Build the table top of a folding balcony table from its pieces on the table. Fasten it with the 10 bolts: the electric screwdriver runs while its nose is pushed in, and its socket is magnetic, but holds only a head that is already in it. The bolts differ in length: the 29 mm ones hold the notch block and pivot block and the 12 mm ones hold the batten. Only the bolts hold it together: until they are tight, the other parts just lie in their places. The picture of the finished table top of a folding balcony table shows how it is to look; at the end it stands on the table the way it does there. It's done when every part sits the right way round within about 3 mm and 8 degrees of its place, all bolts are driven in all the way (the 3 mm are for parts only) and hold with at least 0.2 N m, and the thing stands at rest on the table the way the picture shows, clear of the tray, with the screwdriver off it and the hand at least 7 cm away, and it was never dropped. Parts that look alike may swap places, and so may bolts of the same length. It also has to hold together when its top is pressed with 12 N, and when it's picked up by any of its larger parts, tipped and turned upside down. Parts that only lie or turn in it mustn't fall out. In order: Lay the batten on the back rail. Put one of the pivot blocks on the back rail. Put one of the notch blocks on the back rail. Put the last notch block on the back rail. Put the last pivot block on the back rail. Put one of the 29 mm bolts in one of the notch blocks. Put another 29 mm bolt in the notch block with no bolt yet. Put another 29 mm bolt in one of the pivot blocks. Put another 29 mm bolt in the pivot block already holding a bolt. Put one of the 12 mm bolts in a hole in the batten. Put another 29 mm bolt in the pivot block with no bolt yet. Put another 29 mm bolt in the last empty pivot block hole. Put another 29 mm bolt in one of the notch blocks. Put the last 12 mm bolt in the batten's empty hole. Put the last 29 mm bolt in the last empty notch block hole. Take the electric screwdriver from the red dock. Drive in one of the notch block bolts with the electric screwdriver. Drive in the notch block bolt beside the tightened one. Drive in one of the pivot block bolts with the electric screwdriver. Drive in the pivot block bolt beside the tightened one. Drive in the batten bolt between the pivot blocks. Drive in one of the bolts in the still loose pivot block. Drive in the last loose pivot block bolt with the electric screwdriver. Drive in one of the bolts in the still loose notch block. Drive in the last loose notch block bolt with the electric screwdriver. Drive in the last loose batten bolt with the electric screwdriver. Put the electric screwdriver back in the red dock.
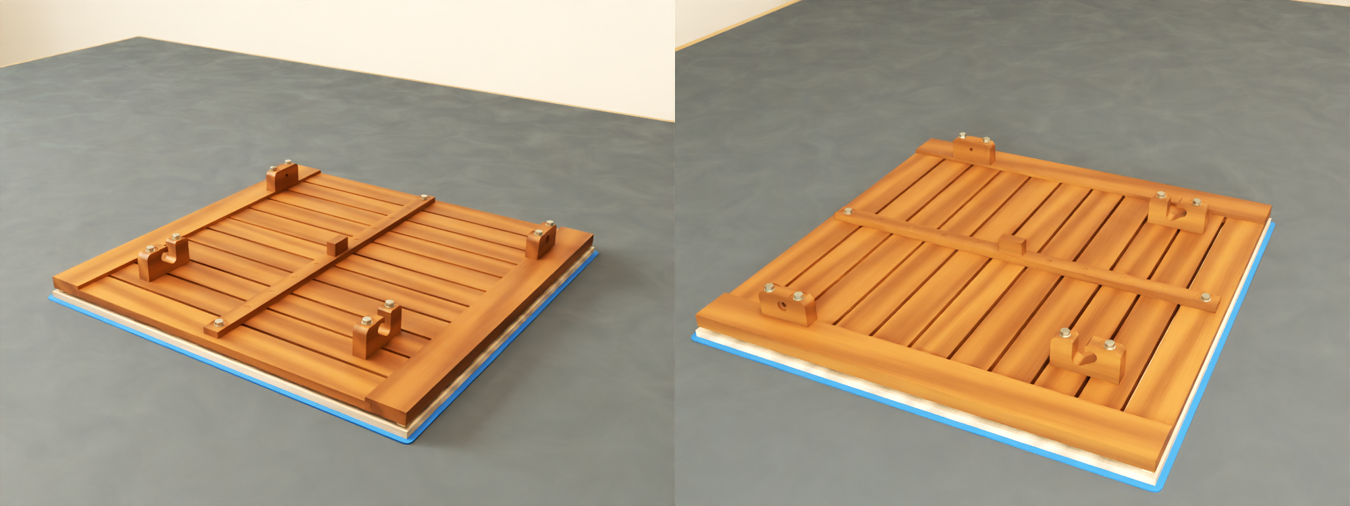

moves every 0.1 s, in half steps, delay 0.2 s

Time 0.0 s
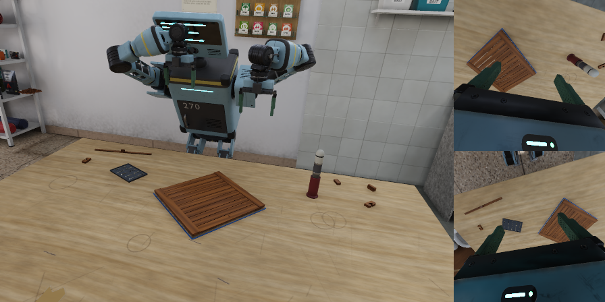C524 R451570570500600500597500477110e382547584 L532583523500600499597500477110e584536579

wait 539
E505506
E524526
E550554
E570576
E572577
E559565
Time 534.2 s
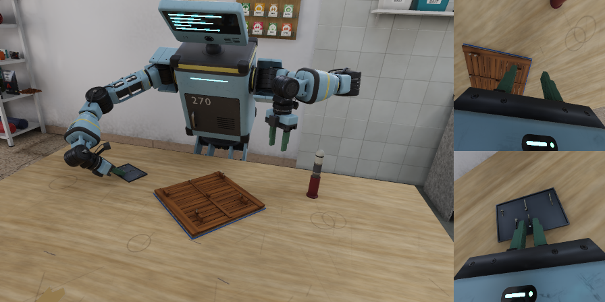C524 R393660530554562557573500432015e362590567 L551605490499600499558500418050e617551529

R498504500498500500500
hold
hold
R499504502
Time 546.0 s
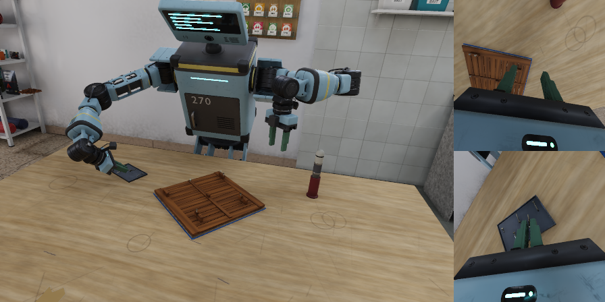C524 R400653525553564555547531417006e362585563 L551605490499600499558500418050e617551529

R523498484515524519500
R523496484515524519500
R522496482517524520500
R522496480517526520500
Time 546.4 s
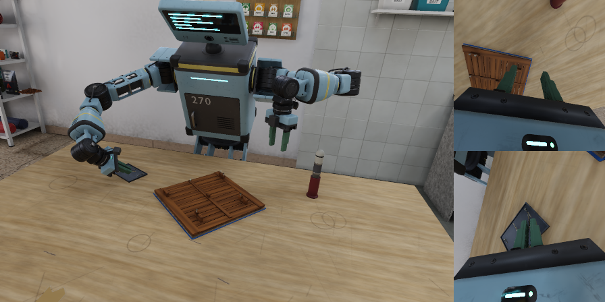C524 R404653521553566553528545416006e364584561 L551605490499600499558500418050e617551529

R522496482516526521500
R520494483516526521500
R520494483515524519500
R520494483515524519500
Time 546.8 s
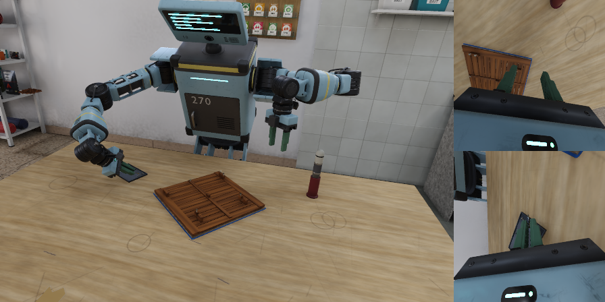C524 R410651517553568551501560420006e366583557 L551605490499600499558500418050e617551529

R522494482517526518500e510486483
R522494482517526518500
R522494480515526519500
R522494482515526519500
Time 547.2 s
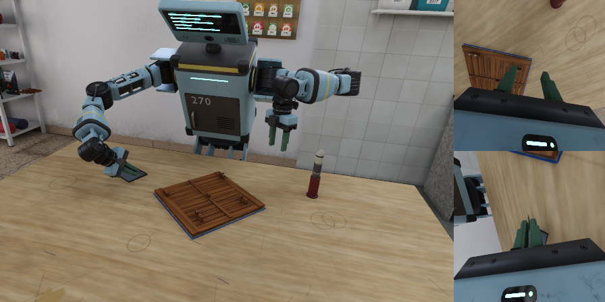C524 R414650513553569550477568430006e369581554 L551605490499600499558500418050e617551529

R520494483515526519500
R518494483515526519500
R519496485517526518500
R520496483517526518500
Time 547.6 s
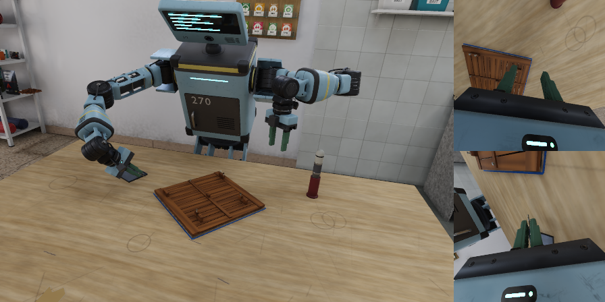C524 R418649509552571548457570443006e371580551 L551605490499600499558500418050e617551529

R520494483515526519500
R518494483515528519500
R521496484515528519500
R520498483515526517500
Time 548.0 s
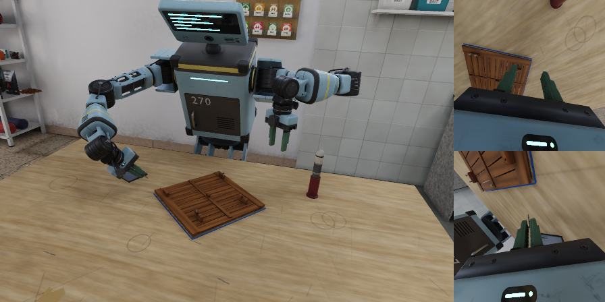C524 R423648506551572546437568463006e374578548 L551605490499600499558500418050e617551529

R520496483515526517500
R520496483515528519500
R521496484515528519500
R523496484515528517500
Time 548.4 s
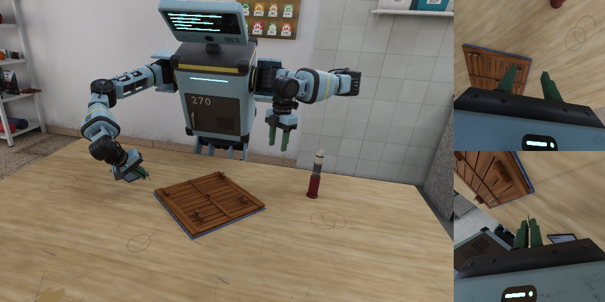C524 R428647501551575544421560488006e377576544 L551605490499600499558500418050e617551529

R521496484515528517500
R520496483515528517500
R522496482515528517500
R523496484514528515500e519486485
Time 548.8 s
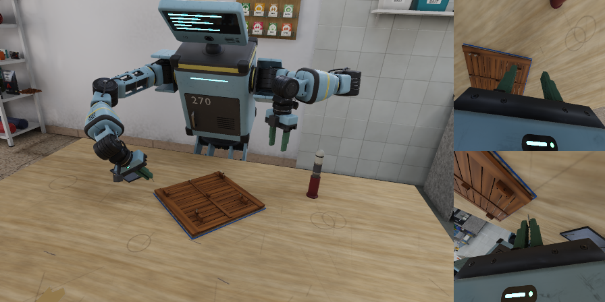C524 R433646498550576541414549512006e381574541 L551605490499600499558500418050e617551529

R523496484514528515500
R520496483513528517500
R521498484515528517500
R520496483514530515500
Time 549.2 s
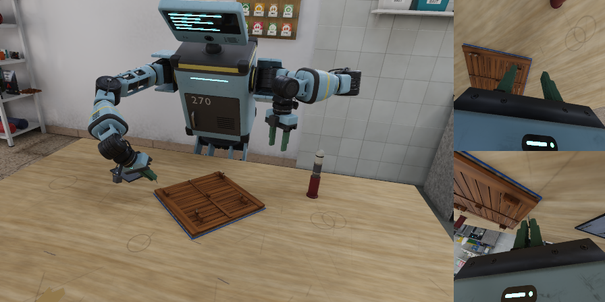C524 R438645494549578539414536536006e385572538 L551605490499600499558500418050e617551529

R520496483514530515500
R520496483514528515500
R522496482514528515500
R522496482512530516500
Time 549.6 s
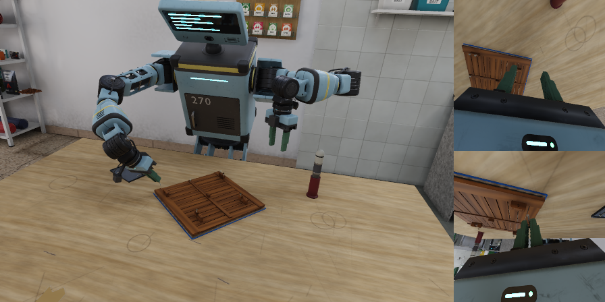C524 R442644490548579537421521557006e390570536 L551605490499600499558500418050e617551529

R520496483512530516500
R518496483512528516500
R518496483512526514500
R515504486511522510500
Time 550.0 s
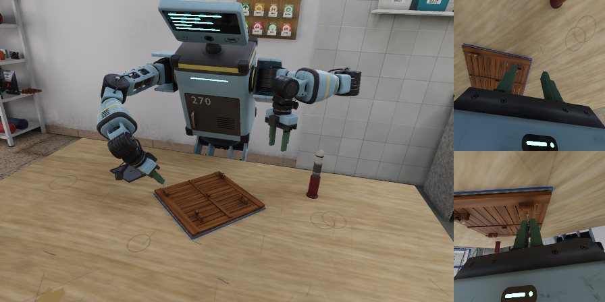C524 R447643486547582534434506575006e394568533 L551605490499600499558500418050e617551529

R512512491508518508500
R505516497
R502514500
R500510500500500500500
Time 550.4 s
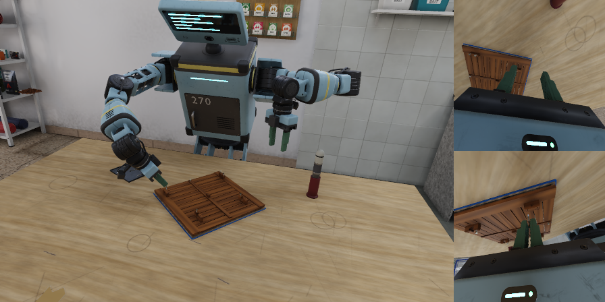C524 R449645484546582533444497583006e397569532 L551605490499600499558500418050e617551529

hold
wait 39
R500502500
R500504502
R500506502
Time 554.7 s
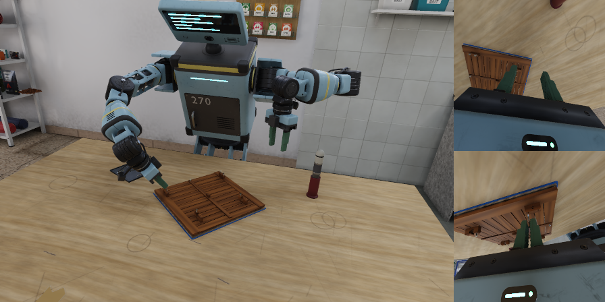C524 R449646484546582533445497583006e398570532 L551605490499600499558500418050e617551529

R500504502
R500502502
R500502500
R498504500
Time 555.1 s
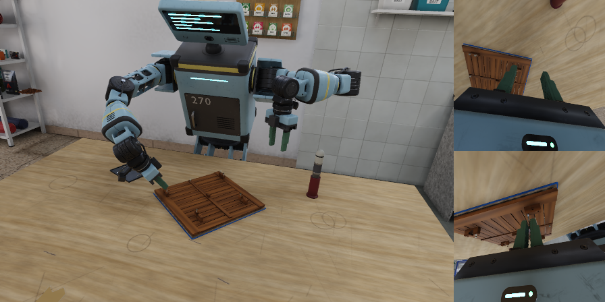C524 R449647484546582533444497583006e398571532 L551605490499600499558500418050e617551529

hold
R500504500
hold
R500504500
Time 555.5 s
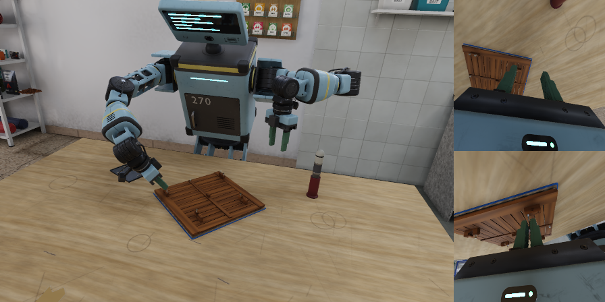C524 R449648484546582533445497583006e398571532 L551605490499600499558500418050e617551529

hold
R500502500
R500502500
R500504500
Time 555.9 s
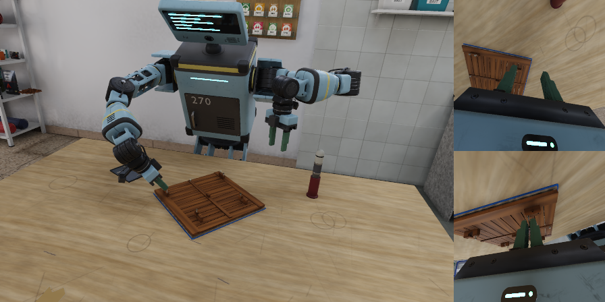C524 R449649484546582533445497583006e398571532 L551605490499600499558500418050e617551529

R500506498
R500508498
R500510498
R500510498
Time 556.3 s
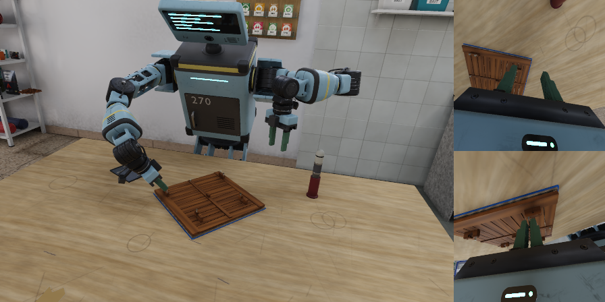C524 R449650484546582533444497583006e399572532 L551605490499600499558500418050e617551529

R502508500
R502508501
R500510502
R498508500
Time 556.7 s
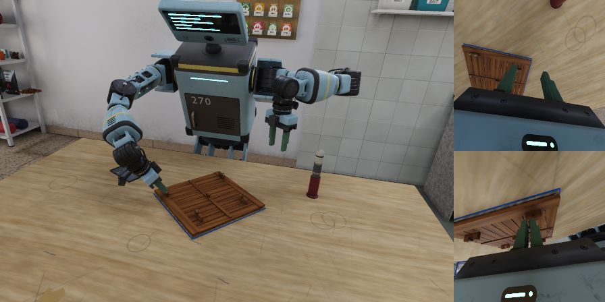C524 R449652484546582533445497583006e400574532 L551605490499600499558500418050e617551529

R498504500
R500502500
R500504500
hold
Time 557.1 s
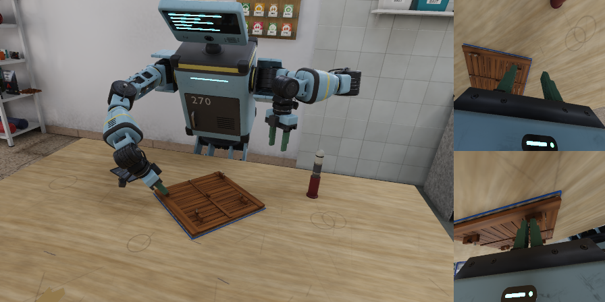C524 R449653484546582533444497583006e400575532 L551605490499600499558500418050e617551529

hold
R500502500
R500504500
hold
R500500500
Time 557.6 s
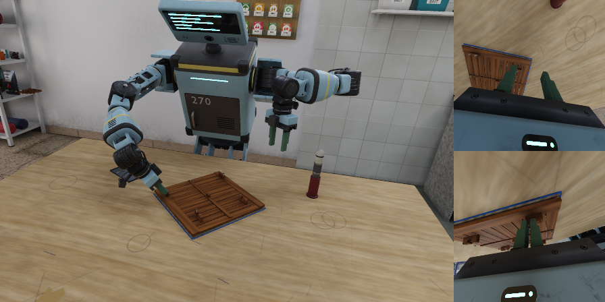C524 R449653484546582533444497583006e400575532 L551605490499600499558500418050e617551529

hold
hold
hold
hold
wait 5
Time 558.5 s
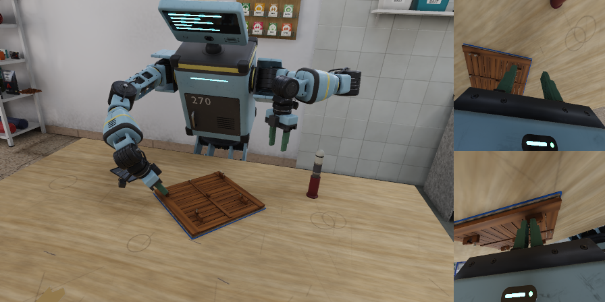C524 R449653484546582533445497583006e400575532 L551605490499600499558500418050e617551529

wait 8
R500500500500500500514
R500500500500500500505
hold
hold
R500500500500500500503
hold
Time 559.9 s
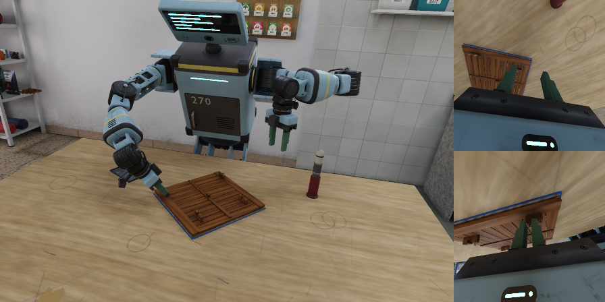C524 R449653484546582533445497583011e400575532 L551605490499600499558500418050e617551529

R500496500
R498486499
R495476497500500500504
R493466496
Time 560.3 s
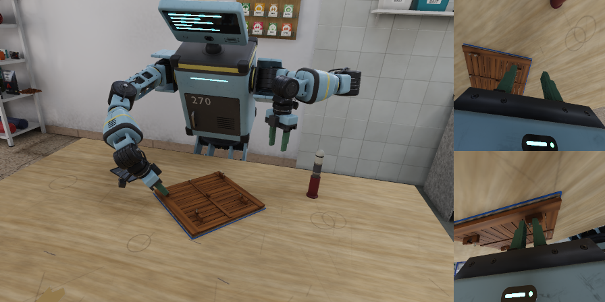C524 R449653484546582533444497583014e400575532 L551605490499600499558500418050e617551529

R493468496500500500510
R495476497
R498488499
hold
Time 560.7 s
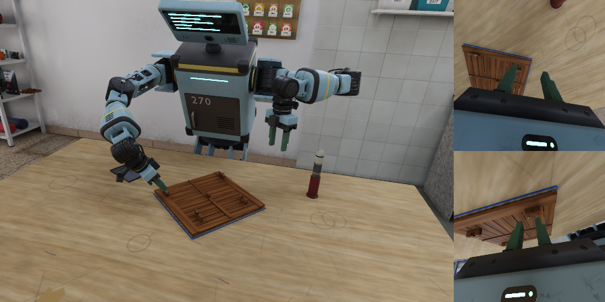C524 R448647483546583533445497583028e398571532 L551605490499600499558500418050e617551529

hold
hold
R500500500
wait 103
R500492500
R499480502500498498500
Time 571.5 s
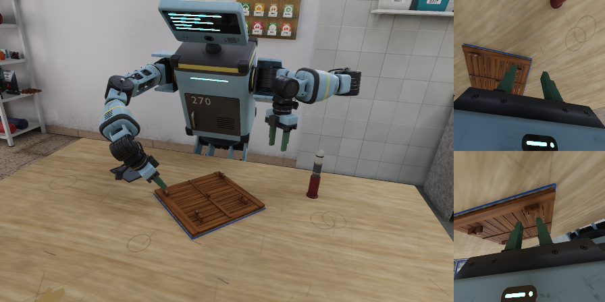C524 R447645483546582533445497583028e398570532 L551605490499600499558500418050e617551529

R496480507495490495500
R489492513492480492500
R484500518489474488500
R482502519486472487500
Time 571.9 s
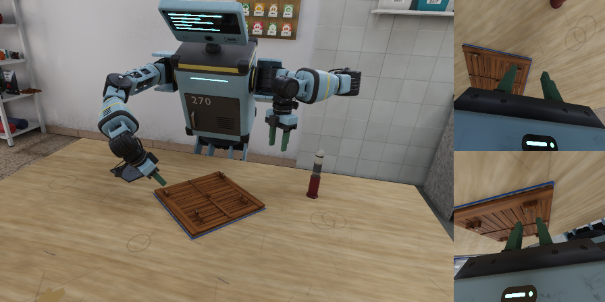C524 R446642485546582534438502579028e395568533 L551605490499600499558500418050e617551529

R482504519486470485500
R482504519486470485500
R482504519486470485500
R482502519486470485500
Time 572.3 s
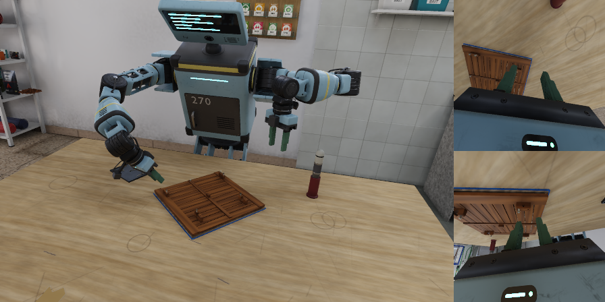C524 R442643489547581536424517562028e390569536 L551605490499600499558500418050e617551529

R483502521486470487500
R485500520486470487500
R485500520488470484500
R485500522488470484500
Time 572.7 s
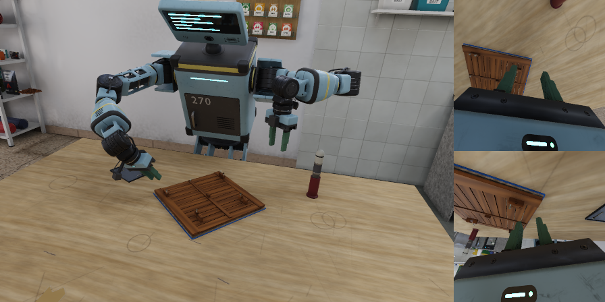C524 R438643493547580538414531541028e385570538 L551605490499600499558500418050e617551529

R483500521486472485500
R483502521485472483500
R483504521485470483500
R483502521486470485500
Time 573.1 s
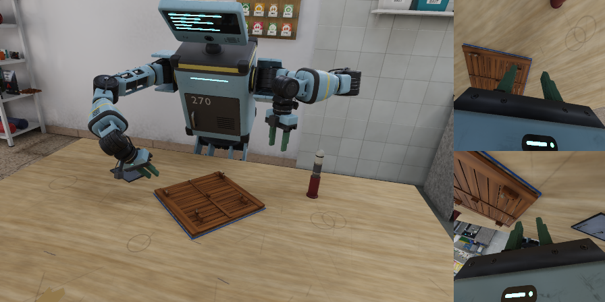C524 R435643498548578540412545517028e380572542 L551605490499600499558500418050e617551529

R480500519486472485500e483500513
R479500522487472483500
R481502521487472483500
R481504521485472483500
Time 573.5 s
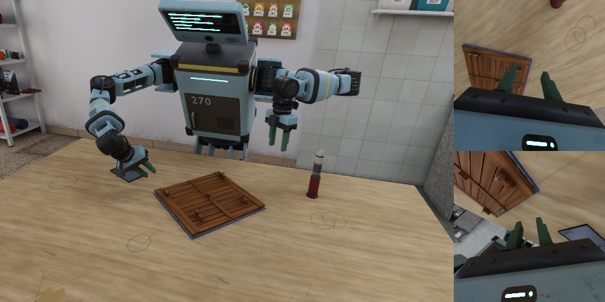C524 R431643503549576542418556492028e376573545 L551605490499600499558500418050e617551529

R483502521485472483500
R483502521485472483500
R483500521485472483500
R482500519485472483500
